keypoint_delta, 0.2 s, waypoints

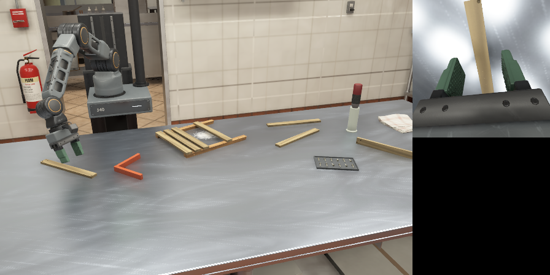R -504 571 1184, 33 93 -18, -47 0 -88, 57. Base. Camera 638, -1 40 92, 100 2 0

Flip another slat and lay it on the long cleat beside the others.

R562500467459513521458513521 B500500500
